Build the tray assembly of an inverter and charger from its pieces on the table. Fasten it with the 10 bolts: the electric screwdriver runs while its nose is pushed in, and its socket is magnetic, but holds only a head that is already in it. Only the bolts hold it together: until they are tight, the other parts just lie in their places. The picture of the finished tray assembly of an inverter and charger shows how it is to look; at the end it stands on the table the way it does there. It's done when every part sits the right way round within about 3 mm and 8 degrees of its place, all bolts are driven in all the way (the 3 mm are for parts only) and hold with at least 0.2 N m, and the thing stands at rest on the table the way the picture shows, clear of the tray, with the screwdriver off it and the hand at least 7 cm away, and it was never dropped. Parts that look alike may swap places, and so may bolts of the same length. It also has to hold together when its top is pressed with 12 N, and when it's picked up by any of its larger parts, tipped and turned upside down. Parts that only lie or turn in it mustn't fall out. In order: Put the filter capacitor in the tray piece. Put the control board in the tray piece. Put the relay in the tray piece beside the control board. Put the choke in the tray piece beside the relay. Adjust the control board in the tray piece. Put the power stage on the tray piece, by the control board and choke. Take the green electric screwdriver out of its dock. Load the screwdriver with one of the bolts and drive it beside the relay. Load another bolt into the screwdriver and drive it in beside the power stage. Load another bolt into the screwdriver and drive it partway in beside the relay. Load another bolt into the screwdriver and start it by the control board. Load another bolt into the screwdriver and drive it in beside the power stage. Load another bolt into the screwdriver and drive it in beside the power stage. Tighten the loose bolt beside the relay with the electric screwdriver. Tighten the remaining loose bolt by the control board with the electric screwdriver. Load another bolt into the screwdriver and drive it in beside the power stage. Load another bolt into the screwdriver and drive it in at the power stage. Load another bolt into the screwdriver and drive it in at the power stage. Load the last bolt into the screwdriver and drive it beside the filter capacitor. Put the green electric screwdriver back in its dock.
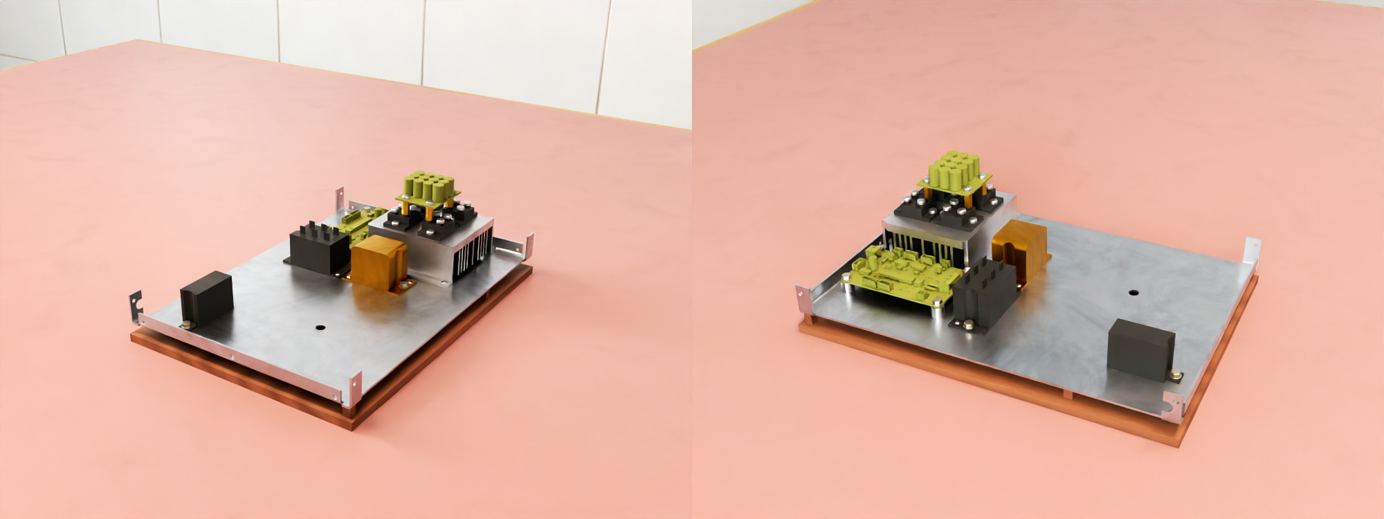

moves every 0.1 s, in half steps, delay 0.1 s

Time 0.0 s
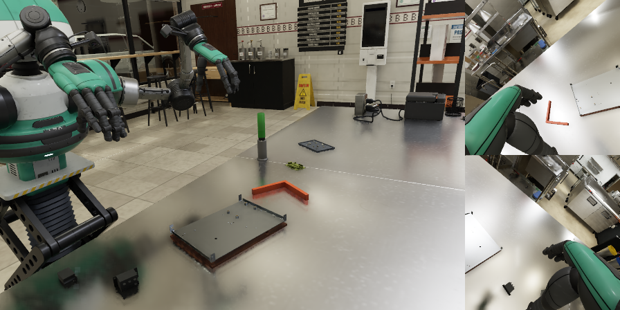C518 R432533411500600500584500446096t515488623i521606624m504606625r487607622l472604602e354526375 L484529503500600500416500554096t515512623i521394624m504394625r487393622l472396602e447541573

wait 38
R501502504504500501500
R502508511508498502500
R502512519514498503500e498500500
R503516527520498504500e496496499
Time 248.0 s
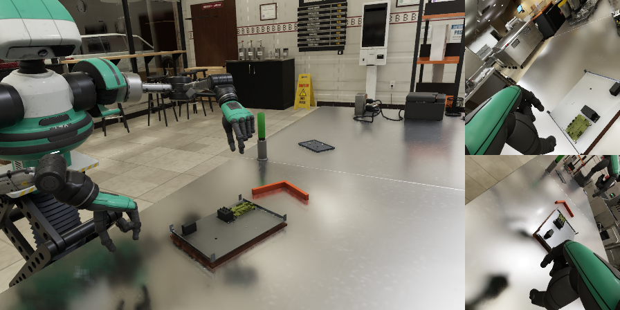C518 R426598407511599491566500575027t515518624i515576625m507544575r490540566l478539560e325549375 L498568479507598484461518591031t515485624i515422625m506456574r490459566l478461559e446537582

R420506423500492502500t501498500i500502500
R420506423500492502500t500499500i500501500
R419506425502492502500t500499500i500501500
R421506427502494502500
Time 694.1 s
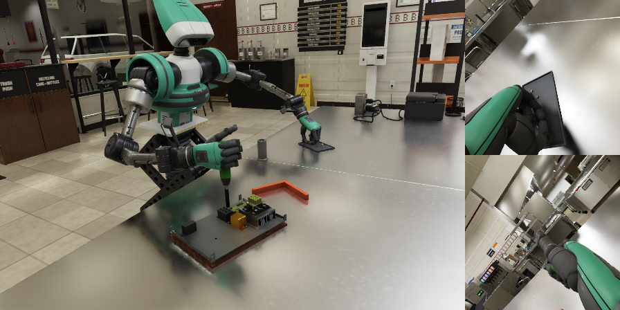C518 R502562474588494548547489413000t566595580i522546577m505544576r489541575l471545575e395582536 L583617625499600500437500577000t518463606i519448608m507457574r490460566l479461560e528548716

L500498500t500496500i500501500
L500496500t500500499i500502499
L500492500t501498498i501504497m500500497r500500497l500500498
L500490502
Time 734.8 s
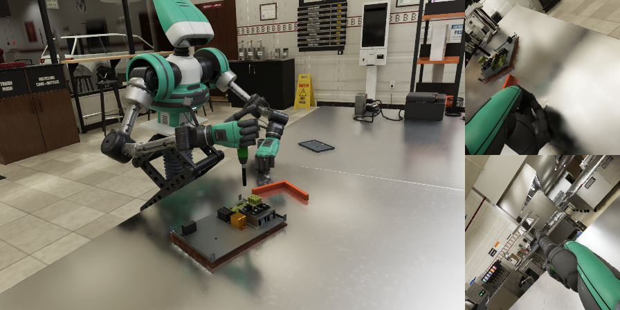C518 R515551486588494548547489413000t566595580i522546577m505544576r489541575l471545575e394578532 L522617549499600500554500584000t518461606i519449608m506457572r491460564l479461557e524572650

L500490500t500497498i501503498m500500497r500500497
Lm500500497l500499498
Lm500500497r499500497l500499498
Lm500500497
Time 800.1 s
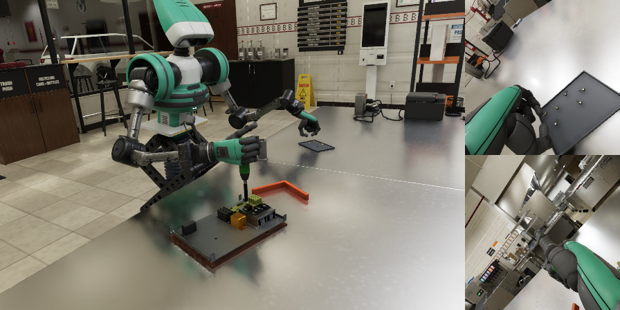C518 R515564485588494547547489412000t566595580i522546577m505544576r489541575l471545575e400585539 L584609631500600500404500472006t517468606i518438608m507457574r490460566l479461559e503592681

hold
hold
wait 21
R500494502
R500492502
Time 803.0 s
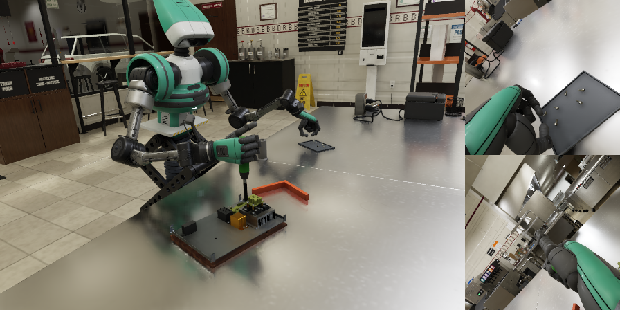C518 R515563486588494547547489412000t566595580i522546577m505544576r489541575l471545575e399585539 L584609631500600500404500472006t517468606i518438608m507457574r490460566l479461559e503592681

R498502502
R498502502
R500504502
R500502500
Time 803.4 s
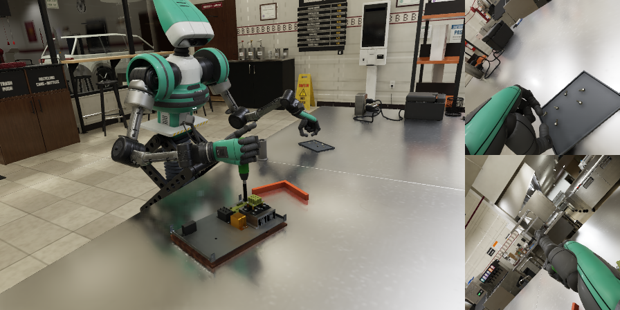C518 R515564486588494547547489412000t566595580i522546577m505544576r489541575l471545575e399585540 L584609631500600500404500472006t517468606i518438608m507457574r490460566l479461559e503592681

R500498500
hold
hold
hold
hold
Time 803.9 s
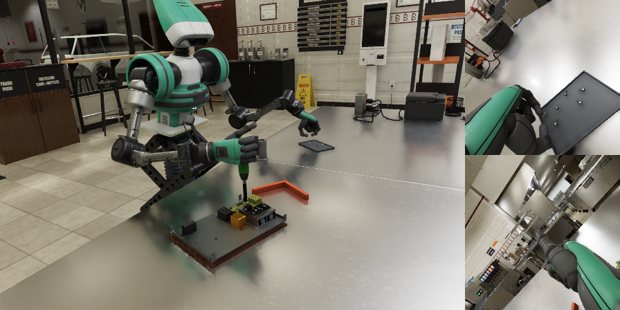C518 R515564486588494547547489412000t566595580i522546577m505544576r489541575l471545575e399585539 L584609631500600500404500472006t517468606i518438608m507457574r490460566l479461559e503592681

hold
hold
hold
hold
hold
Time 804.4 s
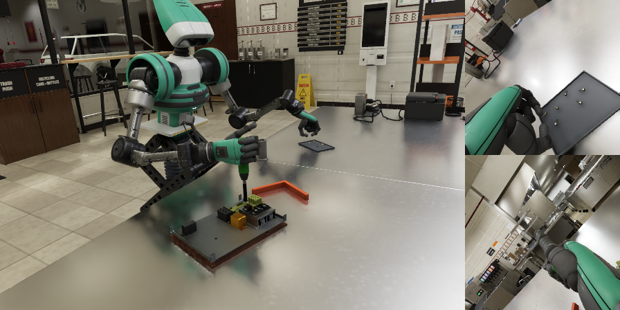C518 R515564486588494547547489412000t566595580i522546577m505544576r489541575l471545575e399585539 L584609631500600500404500472006t517468606i518438608m507457574r490460566l479461559e503592681

hold
R500494502
hold
R500494500
R500496498
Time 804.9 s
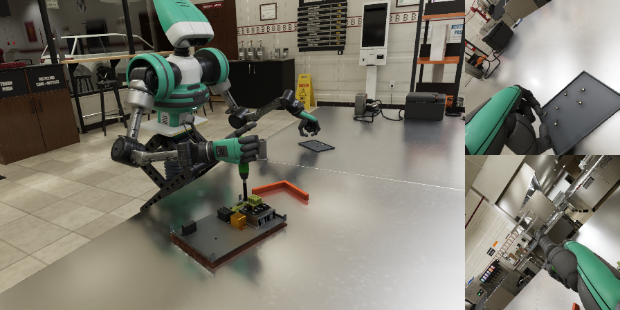C518 R515563486588494547547489412000t566595580i522546577m505544576r489541575l471545575e399585539 L584609631500600500404500472006t517468606i518438608m507457574r490460566l479461559e503592681

R500498498
hold
R498502502
R498502502
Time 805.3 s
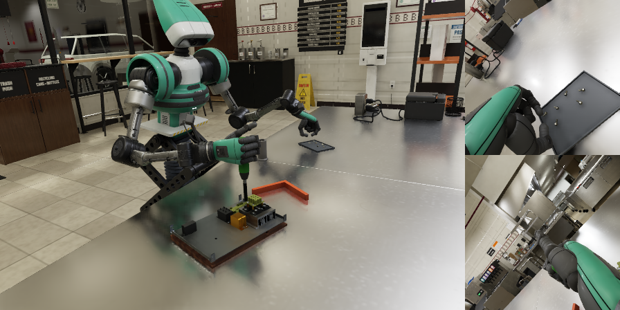C518 R515564485588494547547489412000t566595580i522546577m505544576r489541575l471545575e399585539 L584609631500600500404500472006t517468606i518438608m507457574r490460566l479461559e503592681

R500504502
R500504502
hold
R500498500
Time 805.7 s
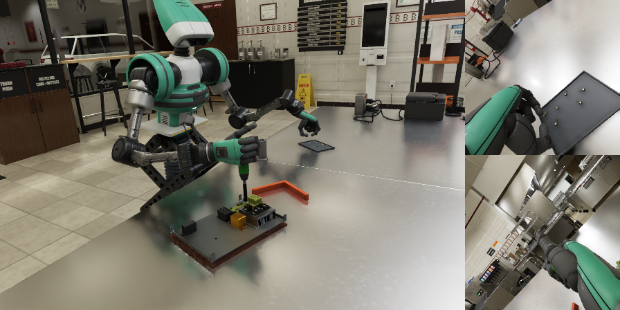C518 R515564486588494548547488412000t566595580i522546577m505544576r489541575l471545575e399585540 L584609632500600500404500472006t517468606i518438608m507457574r490460566l479461559e503592681

hold
hold
hold
hold
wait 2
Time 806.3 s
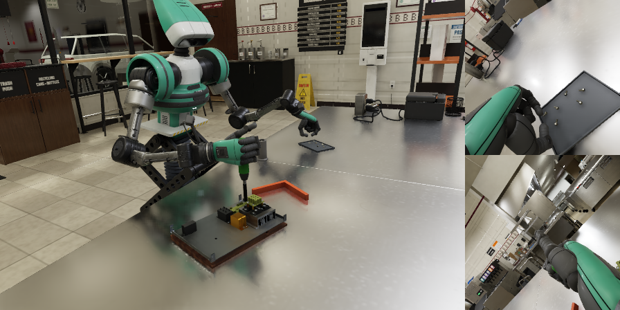C518 R515564485588494547547489412000t566595580i522546577m505544576r489541575l471545575e399585539 L584609631500600500404500472006t517468606i518438608m507457574r490460566l479461559e503592681

hold
hold
hold
hold
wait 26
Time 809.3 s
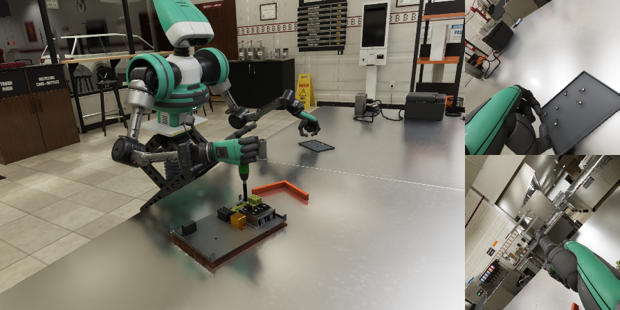C518 R515564485588494547547489412000t566595580i522546577m505544576r489541575l471545575e399585539 L584609631500600500404500472006t517468606i518438608m507457574r490460566l479461559e503592681

hold
hold
hold
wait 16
R500500502
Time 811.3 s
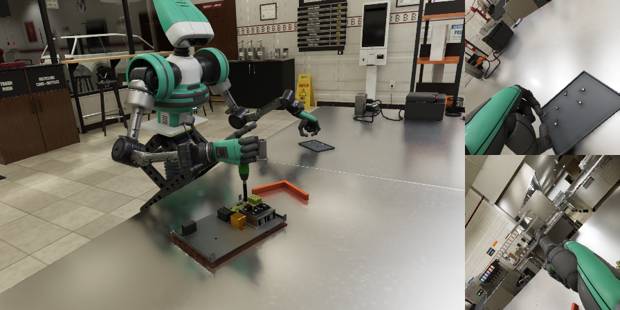C518 R515564485588494547547489412000t566595580i522546577m505544576r489541575l471545575e399585539 L584609631500600500404500472006t517468606i518438608m507457574r490460566l479461559e503592681

R501504504
R503506505
R503510505
R504512503
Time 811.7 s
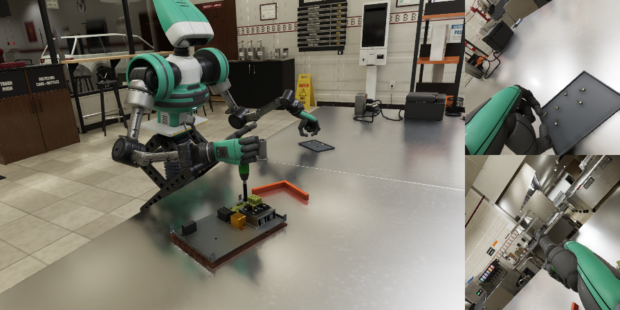C518 R515564486588495547547488412000t566595580i522546577m505544576r489541575l471545575e400586540 L584609632500600500404500472006t517468606i518438608m507457574r490460566l479461559e503592681

hold
R502508500
R500508500
hold
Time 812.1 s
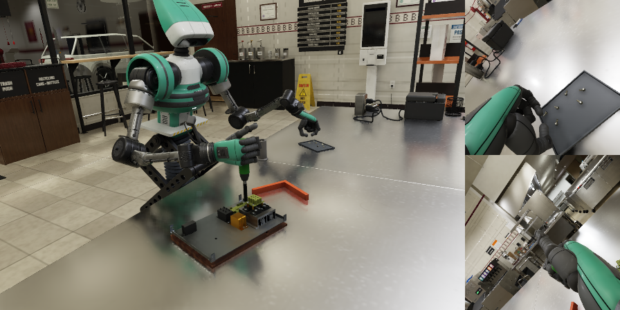C518 R515565486588496548547488412000t566595580i522546577m505544576r489541575l471545575e400586540 L584609632500600500404500472006t517468606i518438608m507457574r490460566l479461559e503592681

hold
hold
hold
hold
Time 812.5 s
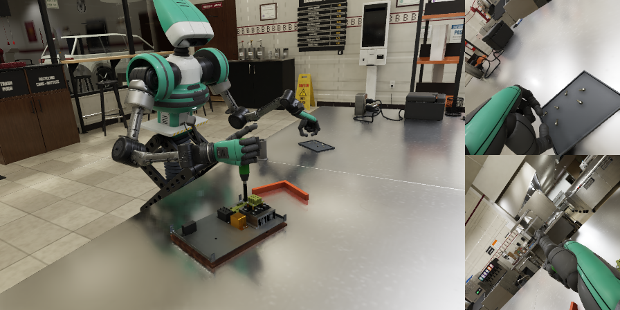C518 R515565486588496548547488412000t566595580i522546577m505544576r489541575l471545575e400586540 L584609632500600500404500472006t517468606i518438608m507457574r490460566l479461559e503592681

hold
hold
hold
hold
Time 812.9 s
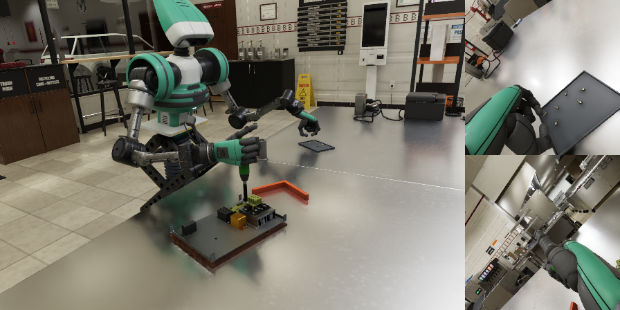C518 R515565486588496548547488412000t566595580i522546577m505544576r489541575l471545575e400586540 L584609632500600500404500472006t517468606i518438608m507457574r490460566l479461559e503592681

hold
hold
hold
R500504498
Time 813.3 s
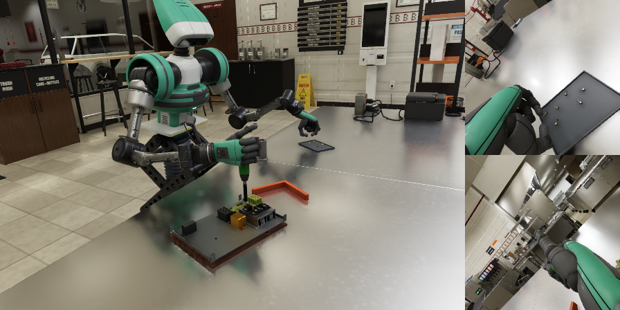C518 R515565486588495548547488412000t566595580i522546577m505544576r489541575l471545575e400586540 L584609632500600500404500472006t517468606i518438608m507457574r490460566l479461559e503592681

R498500498
R498498498
R498498498
R498498498
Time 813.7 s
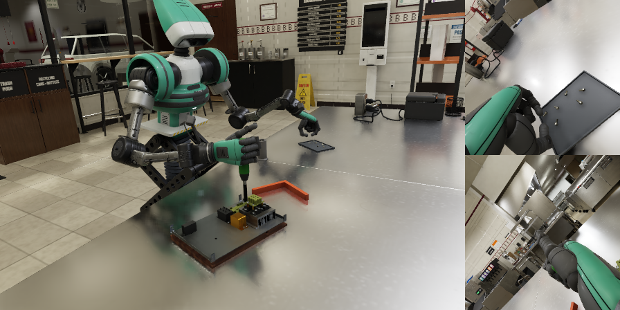C518 R515565486588495548547489412000t566595580i522546577m505544576r489541575l471545575e399585539 L584609631500600500404500472006t517468606i518438608m507457574r490460566l479461559e503592681

hold
hold
hold
hold
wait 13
